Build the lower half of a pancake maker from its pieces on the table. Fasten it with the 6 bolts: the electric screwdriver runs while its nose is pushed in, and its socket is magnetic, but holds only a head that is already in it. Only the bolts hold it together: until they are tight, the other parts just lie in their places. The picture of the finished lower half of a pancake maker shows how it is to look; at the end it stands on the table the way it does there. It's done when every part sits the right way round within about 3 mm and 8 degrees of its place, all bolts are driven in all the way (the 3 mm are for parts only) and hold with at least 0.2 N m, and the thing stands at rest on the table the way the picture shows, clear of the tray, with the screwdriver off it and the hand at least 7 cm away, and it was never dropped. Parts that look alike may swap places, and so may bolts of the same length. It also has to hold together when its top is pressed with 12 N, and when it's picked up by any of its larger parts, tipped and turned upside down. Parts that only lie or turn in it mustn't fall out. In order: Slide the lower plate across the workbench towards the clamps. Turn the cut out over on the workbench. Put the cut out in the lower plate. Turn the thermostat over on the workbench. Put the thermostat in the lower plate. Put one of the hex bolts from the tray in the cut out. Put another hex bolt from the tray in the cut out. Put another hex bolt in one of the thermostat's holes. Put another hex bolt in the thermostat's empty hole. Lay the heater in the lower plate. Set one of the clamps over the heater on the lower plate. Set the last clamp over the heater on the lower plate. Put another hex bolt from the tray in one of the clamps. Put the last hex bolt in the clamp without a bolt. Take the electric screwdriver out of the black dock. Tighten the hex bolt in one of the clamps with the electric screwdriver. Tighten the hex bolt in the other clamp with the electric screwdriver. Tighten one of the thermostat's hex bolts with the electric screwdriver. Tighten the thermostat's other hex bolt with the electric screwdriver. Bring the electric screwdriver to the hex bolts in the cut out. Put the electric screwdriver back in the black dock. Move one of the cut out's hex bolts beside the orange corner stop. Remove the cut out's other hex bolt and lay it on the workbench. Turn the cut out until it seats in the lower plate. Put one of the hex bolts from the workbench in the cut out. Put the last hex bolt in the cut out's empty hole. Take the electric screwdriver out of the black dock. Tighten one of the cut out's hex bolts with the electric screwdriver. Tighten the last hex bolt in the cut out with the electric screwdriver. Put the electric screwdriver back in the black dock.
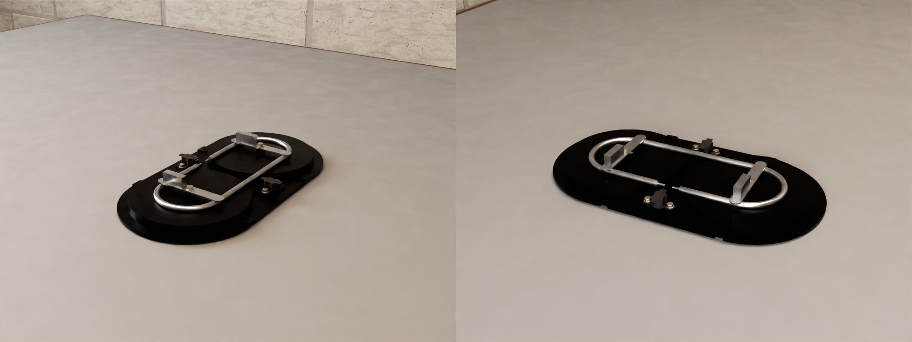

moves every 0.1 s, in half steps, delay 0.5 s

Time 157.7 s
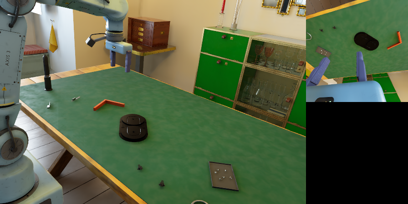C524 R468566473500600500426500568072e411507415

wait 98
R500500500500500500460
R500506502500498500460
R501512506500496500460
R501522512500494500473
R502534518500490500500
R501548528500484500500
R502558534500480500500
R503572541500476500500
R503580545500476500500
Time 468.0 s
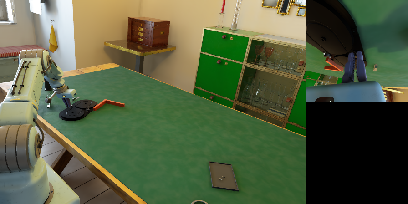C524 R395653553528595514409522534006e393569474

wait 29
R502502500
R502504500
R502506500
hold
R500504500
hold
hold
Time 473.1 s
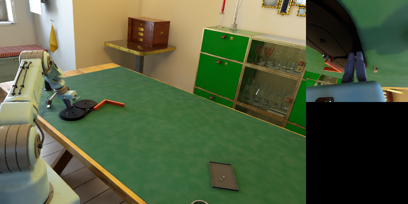C524 R395655553528595514409522534006e393570474

R500502500
hold
hold
hold
R500500500500500500514
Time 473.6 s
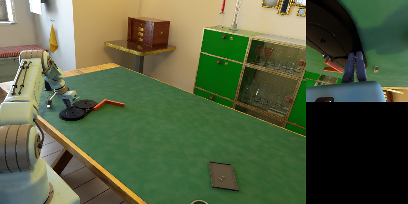C524 R395655553528595514409522534006e393570474

R500500500500500500504
hold
hold
hold
hold
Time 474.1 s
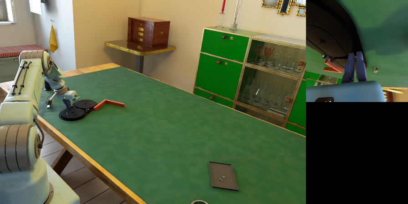C524 R395655553528595514409522534006e393570474

hold
hold
hold
hold
hold
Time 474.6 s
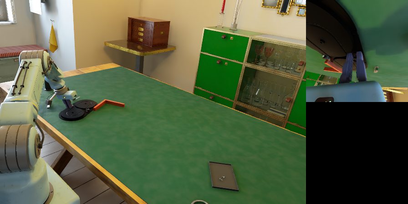C524 R395655553528595514409522534010e393570474

hold
hold
hold
R498498500
R498494500
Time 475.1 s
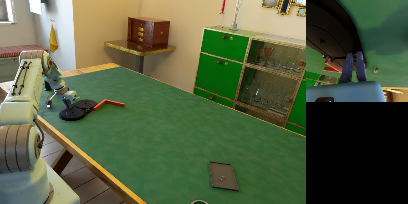C524 R395655553528595514409522534010e393570474

R500486500
R500478500
R500468500
R500462502
R500468500
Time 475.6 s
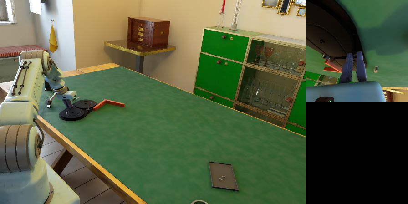C524 R395655553528595514409522534010e393570474

R500480500
R500490500
hold
R500500500
hold
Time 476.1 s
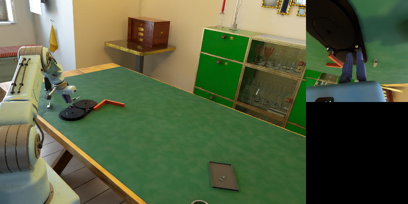C524 R395647553528595514409522534010e394566473

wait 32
R502500498500500500540
R507500493500502500540
R516500486498504500540
R527498477498508500540
R538498464500514502535
R550498451500518504500
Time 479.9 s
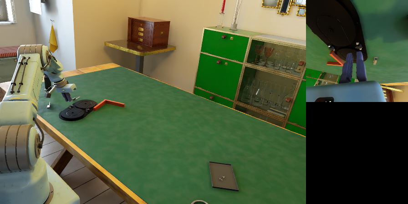C524 R395645553528595514409522534010e394564472

R559500444500520504500
R567500439498522502500
R568498435498524504500
R574496432500526504500
R574496432500526504500
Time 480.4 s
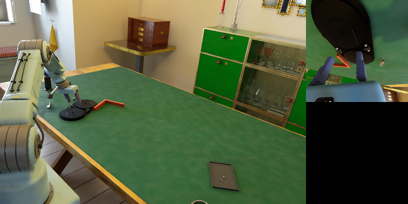C524 R400645548529595511411522540066e396558471

R570498433498524504500e544462481
R572500432498524504500
R574500430500524504500
R572500432500524504500
R572500434500526504500
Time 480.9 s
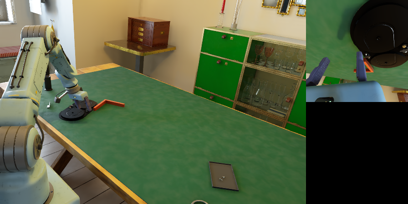C524 R419645531527596505421519558072e404544465

R574500432500526504500
R572500432500524504500
R572500432500524504500
R572500432500526504500
R572500434502526502500
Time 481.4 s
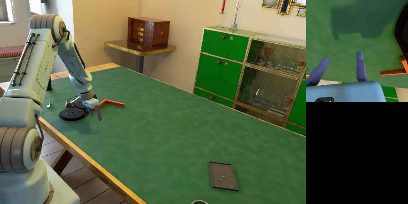C524 R439644512524597498436517575072e416534459

R570500433502524502500
R568500433500524504500
R570500433502524504500
R572500432502526504500
R572500434502526502500
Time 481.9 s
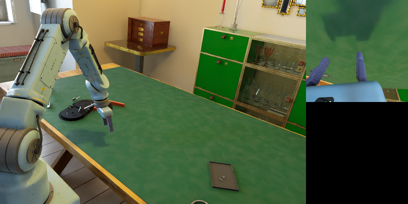C524 R461644491518598493458514590072e432527452

R572500434502524502500
R572500430502524502500
R570500429502526504500
R570500431502526504500
R572500432504524502500
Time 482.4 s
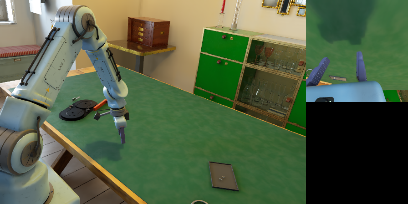C524 R479645475513599491477512597072e444525446

R570502433504524502500
R572502434502526502500
R574500432502526502500
R572496432504524500500
R572496430504524500500
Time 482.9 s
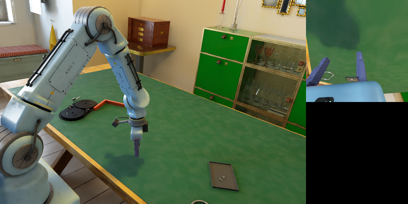C524 R499645456508599490501510600072e460524436

R572498432504526502500
R570500435504526502500e548516451
R574500434504526500500
R572500434504524500500
R572500432504524500500
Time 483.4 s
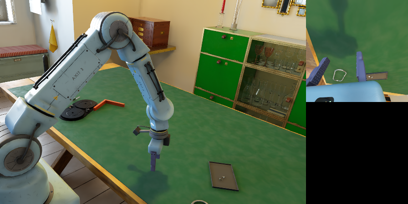C524 R521644435504600492527506596072e477526422

R572500432504524500500
R572502432504526500500
R572502432504526500500
R570502435502524500500
R563506443502522498500
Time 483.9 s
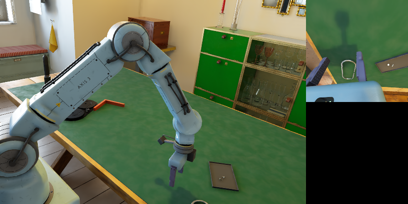C524 R539644419501600495547504588072e487530412

R550516453502518498500
R532530467502512500500
R516534486502506500500
R507526495
R500514498
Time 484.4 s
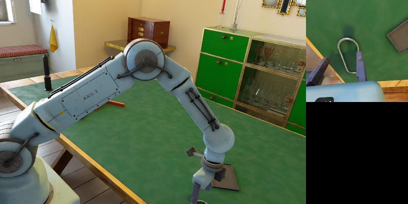C524 R560645399499600498568502573072e500541399

R500508500
R500502500
hold
hold
hold
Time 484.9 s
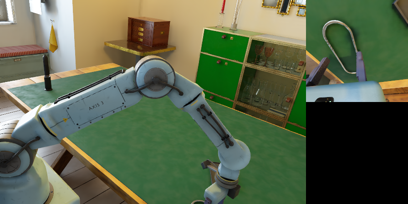C524 R567652393499600500574501567072e505548396

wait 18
R500502500
R500506500
R500508500
R500508500
R500510502
R500510502
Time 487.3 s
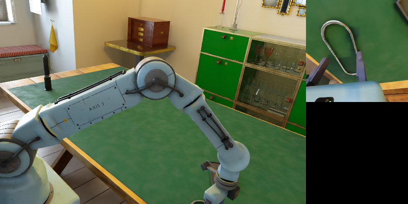C524 R567652393499600500574500567072e505548396

R500510502
R500508500
R500508500
R500508500
R500506500
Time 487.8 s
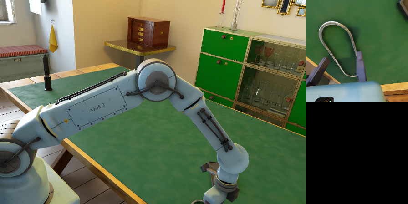C524 R567655393499600500574500567072e506549396

R500504500
hold
R500502500
hold
hold
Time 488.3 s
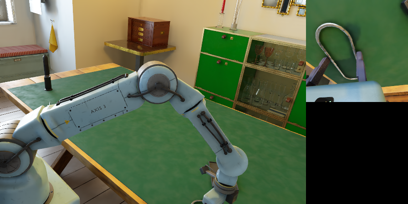C524 R567657393499600500574500567072e507551396

hold
R500500500500500500488
hold
hold
hold
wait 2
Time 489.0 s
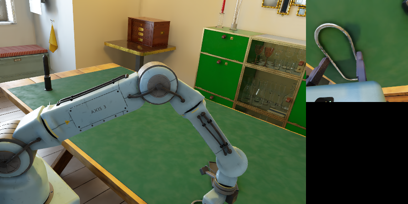C524 R567657393499600500574500567072e507551396

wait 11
R500496500
R500488500
R500474500
R498458500
R487452511500496500500
R471452527500490500500
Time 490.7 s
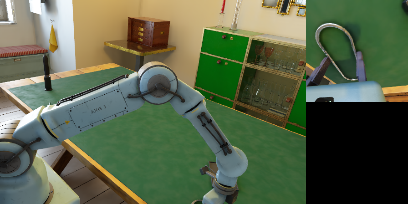C524 R567657393499600500574500567069e507551396

R453466545500484500500
R437484557500478500500
R430496567500474500500e465462526
R428498568498474500500
R428500570498474502500
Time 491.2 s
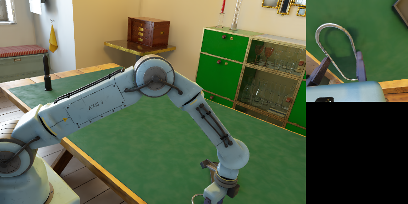C524 R565648395500600500572500569069e501542397

R426500570500474502500
R428500568500474500500
R426498568500472500500
R428500570500474500500
R428500568500474500500
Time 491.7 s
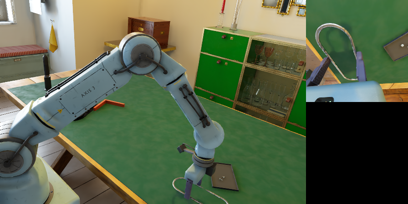C524 R549645409500600500558500582069e493534403

R428498568500474502500
R428498566500474502500
R426500570500472500500
R428500568500474500500
R428500568500474500500
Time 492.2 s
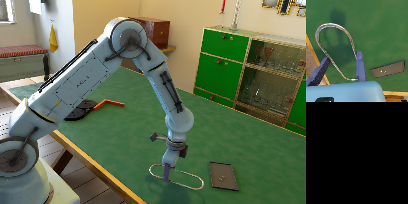C524 R528645429500600500535500594069e483527413

R428500570500474500500
R428500568500474500500
R428500568500474500500
R428500570500474500500
R428498570500474500500
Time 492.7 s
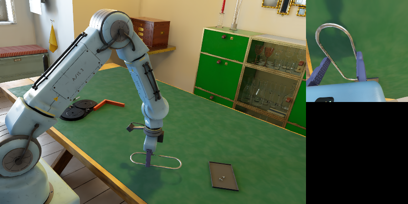C524 R506645449499600500507500600069e470524426

R428500568500472500500e464504532
R426500568500472500500
R426500568500474500500
R424500570500474500500
R425500572500474500500
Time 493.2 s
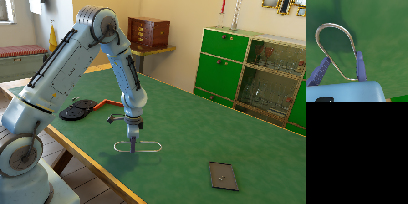C524 R488645467500600500485500599069e460524435

R430500569500474500500
R428500570500474500500
R428500568500474500500
R426500568500474500500
R428498568502474500500
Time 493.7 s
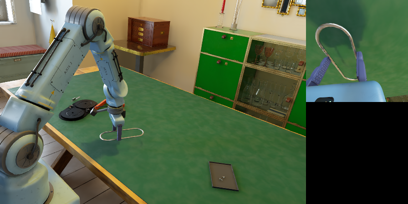C524 R467645486500600499460500592069e449526445

R428498568502472500500
R428498568500472500500
R428500568500474500500
R428500568500474500500
R428500568500474500500
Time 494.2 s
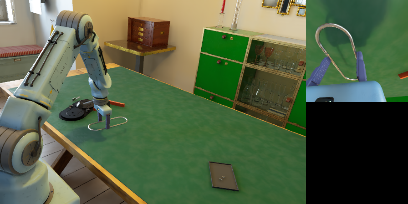C524 R445645506500600499436500577069e436532455

R426502568500474500500
R426502570502474500500
R425500572502474500500
R432502565500476500500
R439506556500478500500
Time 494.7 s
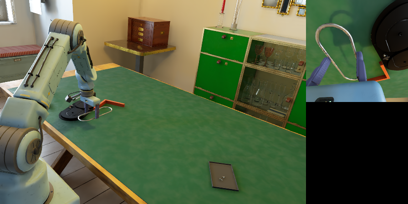C524 R425645525500600499419500558069e426542464

R455518543502482500500
R471532529502490500500
R486536515500496500500
R493528505
R500514500
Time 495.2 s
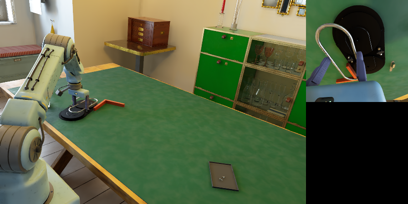C524 R407645542500600499408500539069e417555472

hold
hold
R500498500
hold
hold
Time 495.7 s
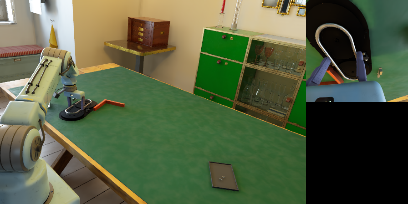C524 R399652549500600499405500530069e412568476

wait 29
R500502500
R500504500
R500506502500498500500
R500506502
R500504500
R500504498
hold
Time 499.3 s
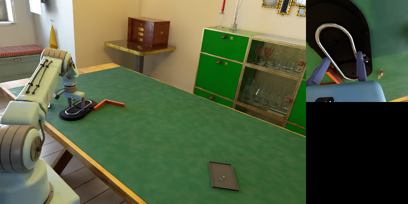C524 R399653549500600499405500530069e412568476

hold
hold
hold
hold
hold
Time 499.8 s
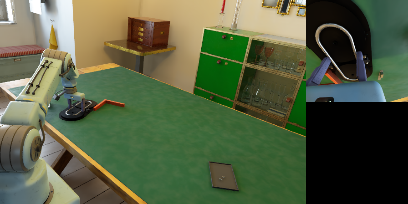C524 R399654549500600499404500529069e412569477

hold
hold
hold
hold
hold
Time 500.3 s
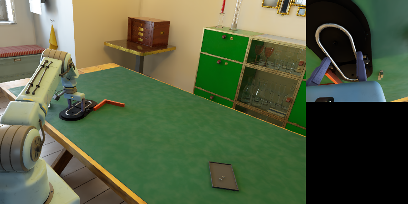C524 R399654549500600499404500529069e412569477

hold
hold
hold
hold
hold
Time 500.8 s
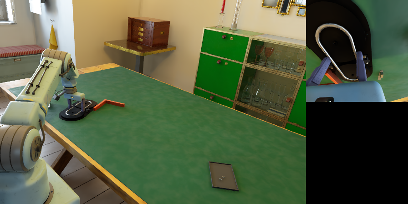C524 R399654549500600499404500529069e412569477

hold
hold
hold
hold
hold
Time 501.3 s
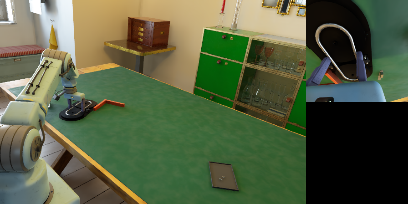C524 R399654549500600499404500529069e412569477

hold
hold
hold
hold
hold
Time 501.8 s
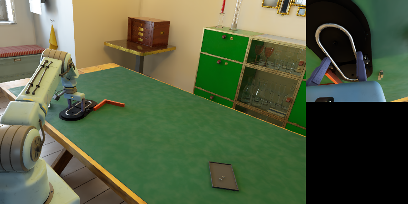C524 R399654549500600499404500529069e412569477

hold
hold
hold
hold
hold
